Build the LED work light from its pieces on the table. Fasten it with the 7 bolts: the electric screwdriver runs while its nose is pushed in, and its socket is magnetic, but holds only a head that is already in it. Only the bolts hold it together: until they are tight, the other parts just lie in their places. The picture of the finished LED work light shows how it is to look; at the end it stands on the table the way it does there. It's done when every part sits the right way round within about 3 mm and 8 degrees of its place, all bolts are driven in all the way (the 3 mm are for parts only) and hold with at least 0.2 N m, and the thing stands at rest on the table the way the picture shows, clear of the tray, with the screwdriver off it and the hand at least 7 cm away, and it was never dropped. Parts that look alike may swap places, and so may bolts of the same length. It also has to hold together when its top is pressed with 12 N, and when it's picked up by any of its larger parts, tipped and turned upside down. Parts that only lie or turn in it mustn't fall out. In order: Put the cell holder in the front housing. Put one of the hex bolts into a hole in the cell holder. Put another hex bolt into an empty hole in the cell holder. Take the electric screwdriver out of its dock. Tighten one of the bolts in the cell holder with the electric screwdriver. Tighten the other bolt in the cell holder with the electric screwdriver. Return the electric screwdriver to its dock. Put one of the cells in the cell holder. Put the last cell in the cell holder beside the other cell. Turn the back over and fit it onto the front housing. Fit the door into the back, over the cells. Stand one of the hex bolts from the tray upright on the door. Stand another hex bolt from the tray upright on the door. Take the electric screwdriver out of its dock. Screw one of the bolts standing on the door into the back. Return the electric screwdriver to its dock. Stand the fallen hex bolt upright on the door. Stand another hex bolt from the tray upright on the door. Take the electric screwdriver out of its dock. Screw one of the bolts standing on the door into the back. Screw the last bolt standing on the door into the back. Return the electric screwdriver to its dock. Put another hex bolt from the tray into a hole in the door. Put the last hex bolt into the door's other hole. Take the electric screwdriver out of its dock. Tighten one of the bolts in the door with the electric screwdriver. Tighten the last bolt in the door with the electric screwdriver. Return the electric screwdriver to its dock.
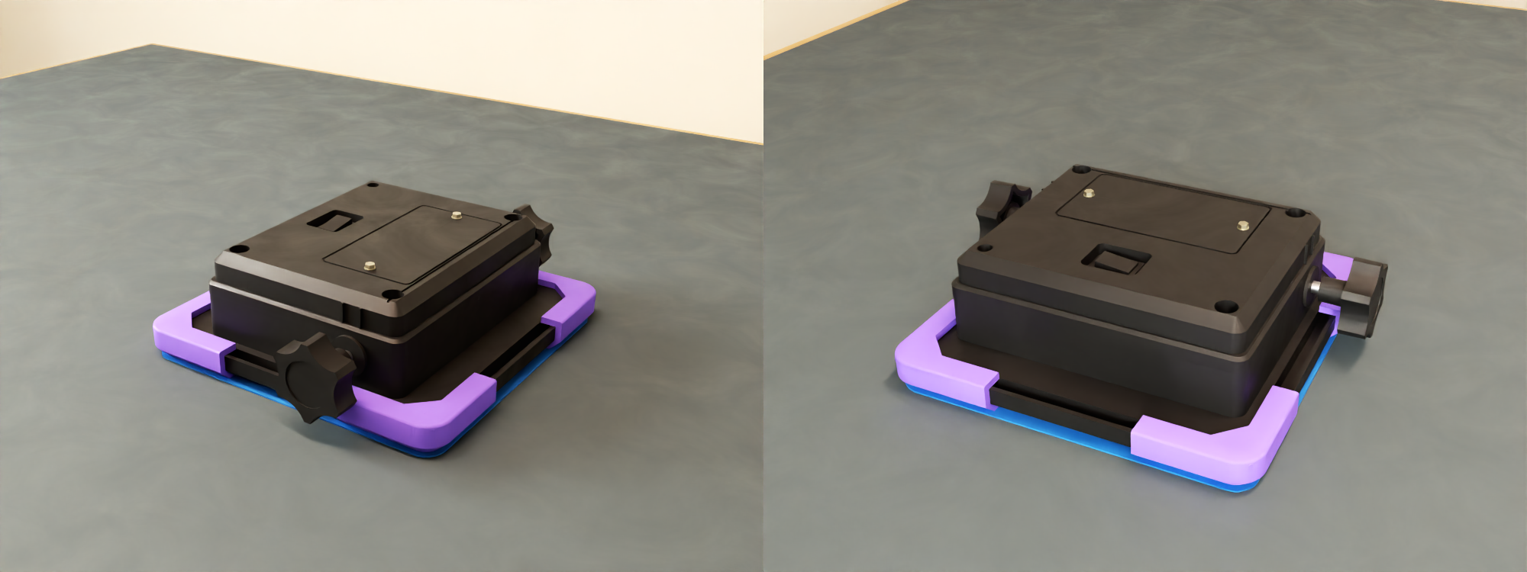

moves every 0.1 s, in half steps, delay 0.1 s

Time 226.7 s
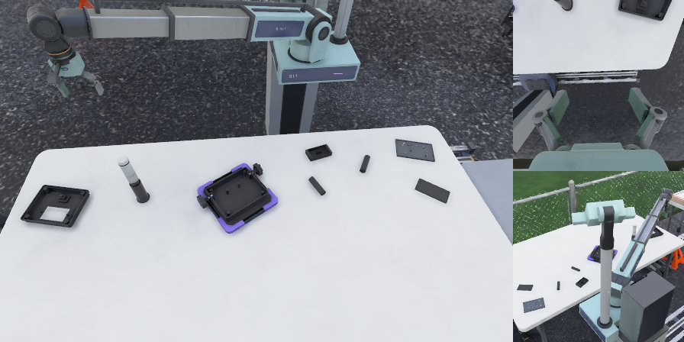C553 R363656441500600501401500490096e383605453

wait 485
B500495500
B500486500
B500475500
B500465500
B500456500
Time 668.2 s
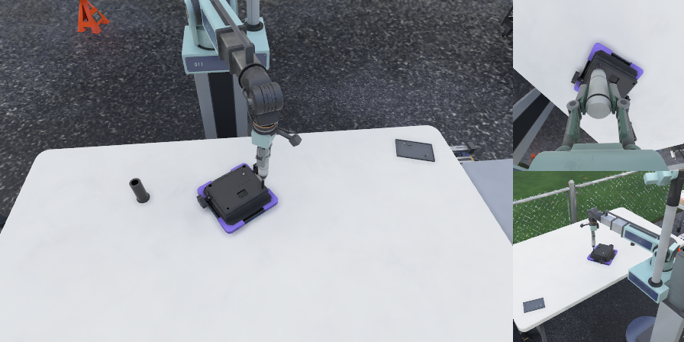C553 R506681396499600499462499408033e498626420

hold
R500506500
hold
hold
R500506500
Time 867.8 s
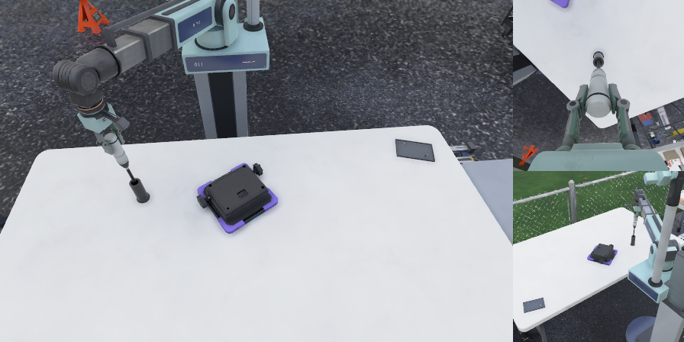C553 R396671396501600499459500409033e404618420

R501590502
R500558500
hold
R501508502
hold
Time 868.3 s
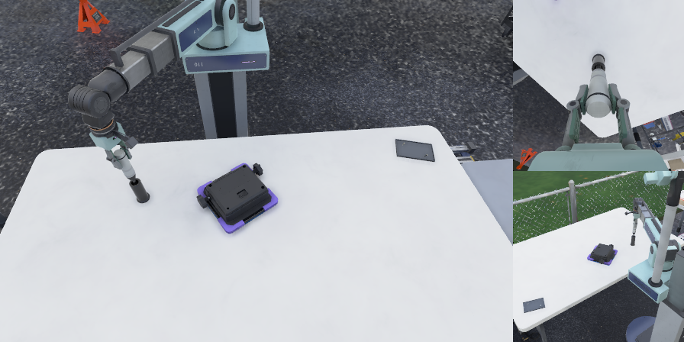C553 R396684396500600499459499409033e405628420

hold
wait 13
R500504500
R499520498
R499540498
R499548498
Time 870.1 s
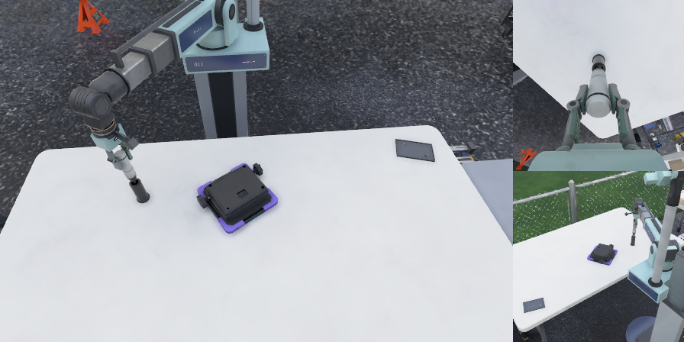C553 R396687396500600499459499409033e405631420

R500536500
hold
hold
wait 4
R500500500500500500522
hold
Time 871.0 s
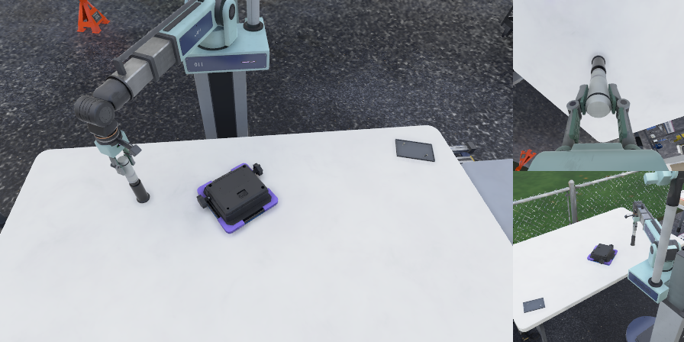C553 R396692396500600499459499409033e405635420

hold
hold
hold
hold
hold
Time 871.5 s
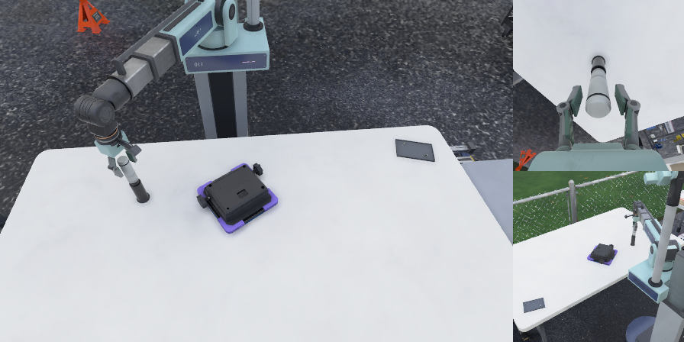C553 R396692396500600499459499409055e405635420

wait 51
R500494500
R500472500
R500442500
R500410500
R507392501500502500500
R529394506496506502500
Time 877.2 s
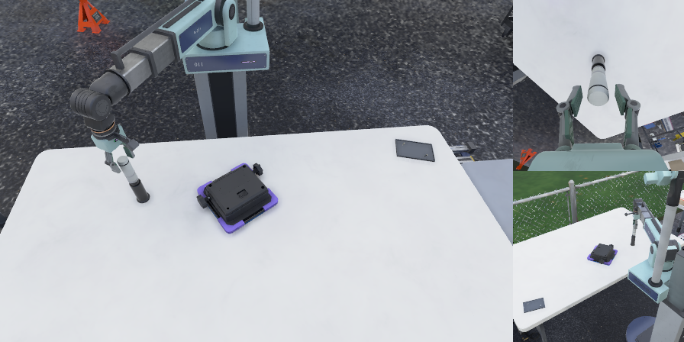C553 R396682396500600499459499409055e405624420

R561410513495514503500
R596440521492520502500
R620466525491526500500
R633484528490528498500
R637492528492528497496
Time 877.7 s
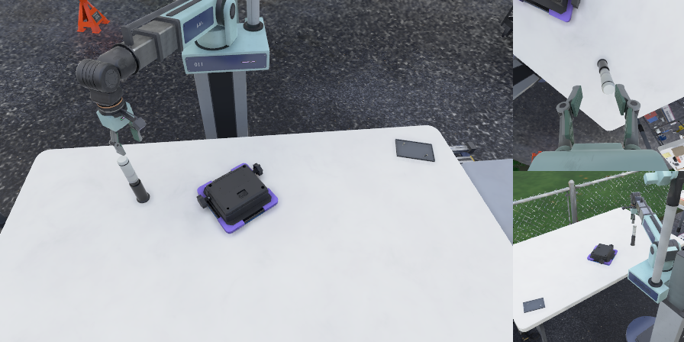C553 R412667399499600494448495415055e422614427

R638496525491528495500
R638500525493526494493
R638504525495526494500
R637506528495524494496
R637506528496524491500
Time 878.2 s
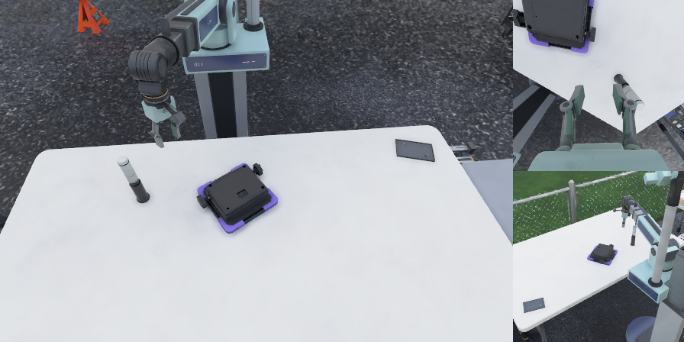C553 R440666404499599489432492427044e445615436

R637506528496524491495
R637508528496522491500
R639508527498522490496
R640510529499522489500
R638508529499522489496
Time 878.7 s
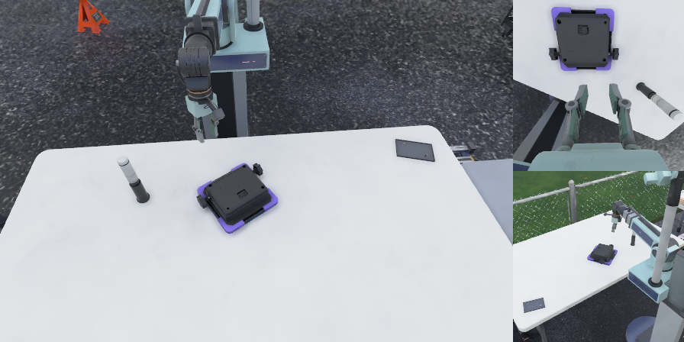C553 R469668410502599486421493439037e467616443

R638510529500522491500
R638510529502522490495
R638512529502522490500
R635514529504522489496
R635514529504522489500
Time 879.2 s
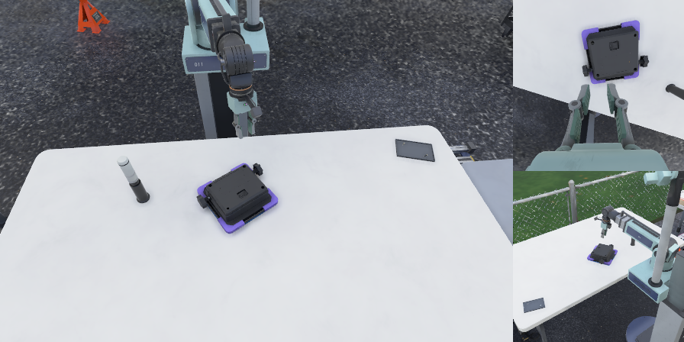C553 R498670416506599486412498453026e489618448

R635514529505522491496
R637516528505524491500
R637516528506524490496
R637518528507524492500
R636518526507524492495
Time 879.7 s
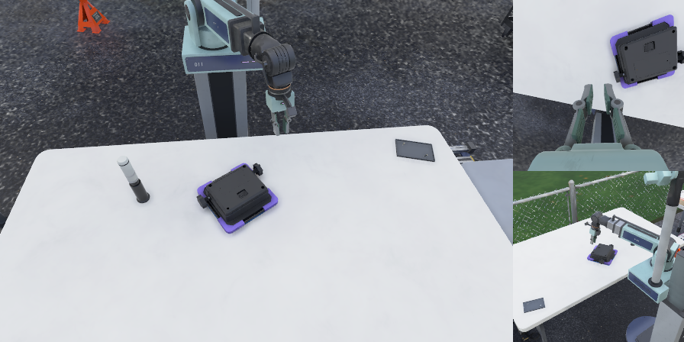C553 R529674422509599488405506471020e510621450

R637520528507526492500
R637520528507528492496
R637520528508528494500
R635520529508528494500
R635522529508528494500
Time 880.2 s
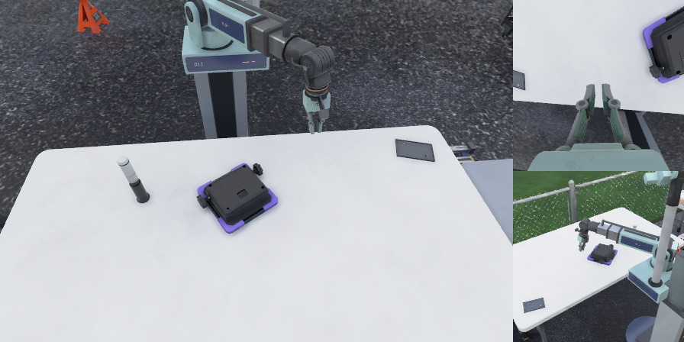C553 R554677426511599491401510488012e534624452

R634524529508530494500
R636526530508530494500
R635526529509532496500
R635528529509532496500
R635528529509532496500
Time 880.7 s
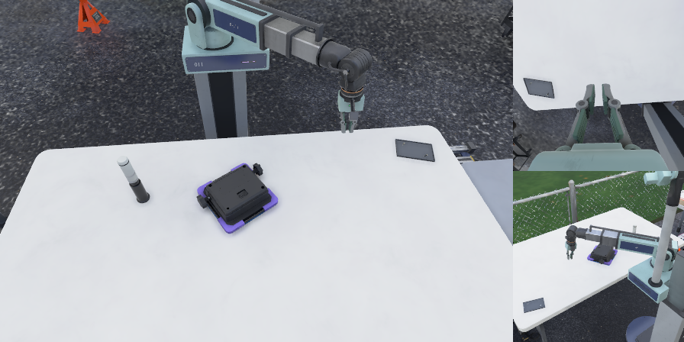C553 R582683432513599493401513511012e559628453

R635532529509532496500
R634534529509534496500
R633536528510534498500
R633536528508536498500
R630536527508536498500
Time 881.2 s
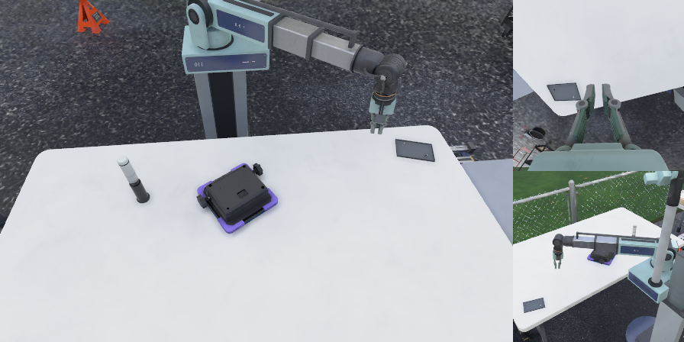C553 R610689438513599496407514535012e585634455

R630538527508536498500
R628542527508536498500
R627546526509536500500
R627550526509536500500
R627554526509536500500
